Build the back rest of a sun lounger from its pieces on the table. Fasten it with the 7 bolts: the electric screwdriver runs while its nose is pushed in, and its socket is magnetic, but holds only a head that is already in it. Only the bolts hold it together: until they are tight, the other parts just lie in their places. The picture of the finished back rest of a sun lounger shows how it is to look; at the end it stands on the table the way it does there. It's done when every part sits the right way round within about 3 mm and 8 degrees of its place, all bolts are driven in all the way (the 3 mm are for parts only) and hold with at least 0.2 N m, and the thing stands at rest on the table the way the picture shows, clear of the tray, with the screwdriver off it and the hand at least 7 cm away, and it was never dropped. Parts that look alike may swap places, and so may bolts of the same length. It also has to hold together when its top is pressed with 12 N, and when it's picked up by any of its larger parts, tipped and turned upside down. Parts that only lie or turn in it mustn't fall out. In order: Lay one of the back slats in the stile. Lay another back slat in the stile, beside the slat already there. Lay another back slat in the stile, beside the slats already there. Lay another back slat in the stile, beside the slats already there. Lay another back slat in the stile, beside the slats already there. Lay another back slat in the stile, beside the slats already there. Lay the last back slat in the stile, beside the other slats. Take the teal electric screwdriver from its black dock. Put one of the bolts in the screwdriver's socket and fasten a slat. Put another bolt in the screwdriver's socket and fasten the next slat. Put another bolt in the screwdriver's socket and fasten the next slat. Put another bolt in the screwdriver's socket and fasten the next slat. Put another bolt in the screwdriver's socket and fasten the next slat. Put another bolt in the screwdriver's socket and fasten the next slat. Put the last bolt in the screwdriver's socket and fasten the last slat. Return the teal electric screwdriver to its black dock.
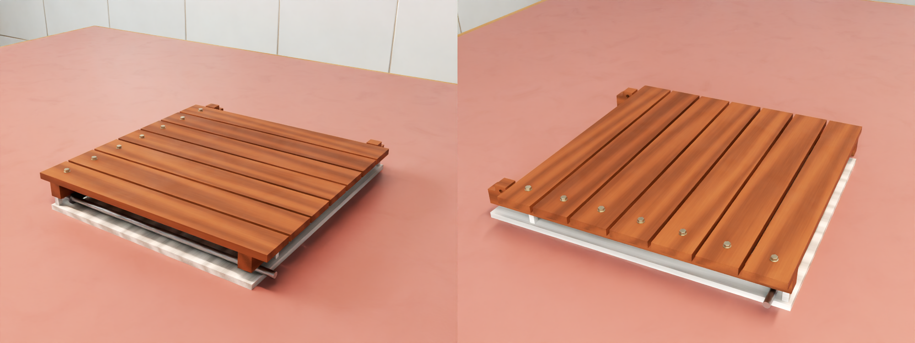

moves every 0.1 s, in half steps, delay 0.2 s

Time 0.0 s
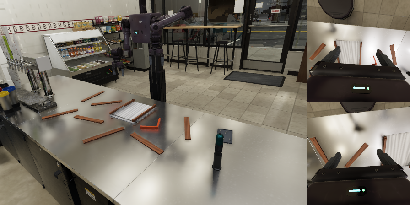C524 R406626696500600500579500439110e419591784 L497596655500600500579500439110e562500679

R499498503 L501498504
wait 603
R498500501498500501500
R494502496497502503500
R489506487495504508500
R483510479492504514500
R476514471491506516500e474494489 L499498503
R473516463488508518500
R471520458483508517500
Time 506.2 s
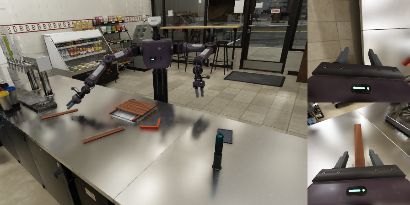C524 R295673633426555461454500589064e380593715 L583660621505594465429479433060e621577704

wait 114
R503498503500500500503
R503504503
R503510503500500500494
R503518503
R503524503500500500491
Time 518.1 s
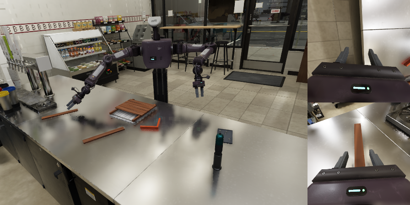C524 R295675633426555461454500589064e380594715 L583660621505594465429479433060e621577704

R506526504
R506526504499500503500
R503520503
R503512503500500500500
R503506503
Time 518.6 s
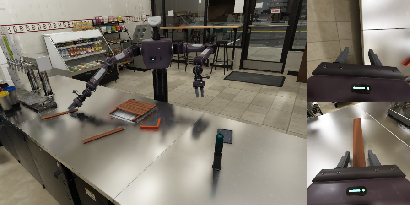C524 R296682633425554461454500589055e384601712 L583660621505594465429479433060e621577704

R503502503
hold
R501498504500500500460
R503498503500500500460
R503498503500500500460
hold
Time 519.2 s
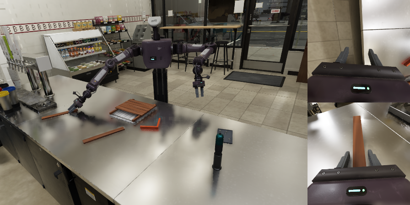C524 R296684633426555461454500589054e385602711 L583660621505594465429479433060e621577704

R501498504500500500460
R501498504500500500463
hold
hold
hold
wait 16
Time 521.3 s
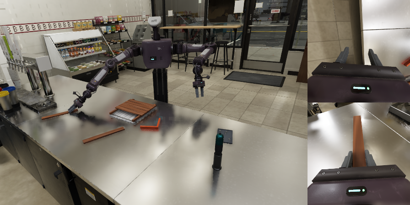C524 R296684633426555461454500589037e385602711 L583660621505594465429479433060e621577704

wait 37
R502496506
R502490506
R501480504
R502466499
R509456501499496503500
R525452497500490504500
R540454493501484508500
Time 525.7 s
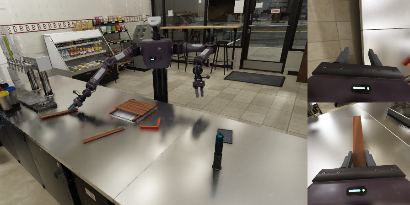C524 R296679633426555461453500588037e380595715 L583660621505594465429479433060e621577704

R563460484502476510500e474466542
R580468480504468509500e476478548
R593476475511462506500 Le498502494
R601482474518456502500
R608484473521454494500
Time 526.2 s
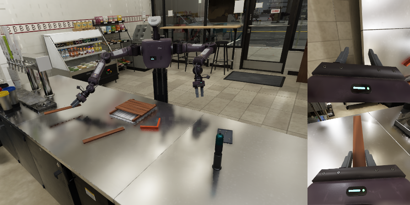C524 R312669629432551447435493576037e373585728 L583660621505594465429479433060e621576704

R610488479523452487500
R610488479522450485500
R608488480520448486500
R611488481514446486500
R612486480509446486500
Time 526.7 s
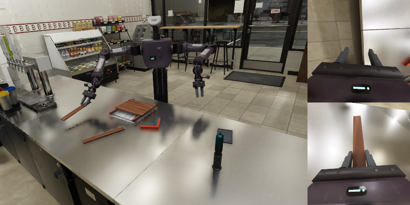C524 R341666622465567435408488537037e371580734 L583660621505594465429479433060e621576704

R612484478504444488500
R612484478499444487500
R611484481493446488500
R611484481489446487500
R609488483488446485500e513502463
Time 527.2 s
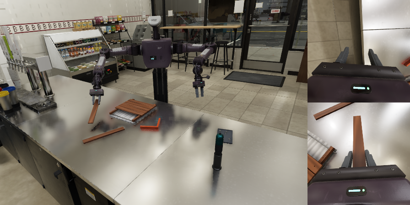C524 R372662615509572431401498485037e371579732 L583660621505594465429479433060e621576704

R606496485489446483500 Le498500494
R603510488495446481500e527518436
R595524491500448478500 Le499506496
R580524490502454478500
R566530498505462481500
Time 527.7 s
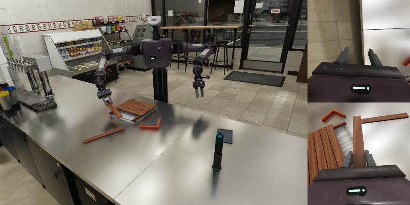C524 R401662610554561442423509437037e377582718 L583660621505594465429479433060e621577704

R546526503505474485500
R529512504502486489500
R512504504500494496500
hold
hold
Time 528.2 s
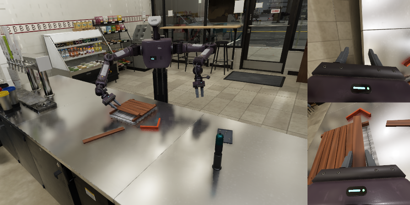C524 R415669609576553462444522420037e385590707 L583660621505594465429479433060e621577704

hold
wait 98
R501500504
R501504504
R499508503497498499500
R499510503
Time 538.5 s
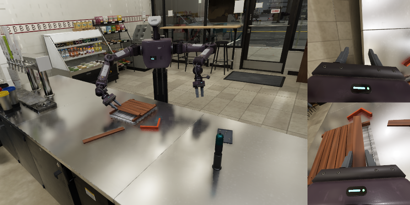C524 R415669609575554462444521420037e386591706 L583660621505594465429479433060e621577704

R499512503498500501500
R499514503498500501500
R499512503
R499508503498500501500
R499504503
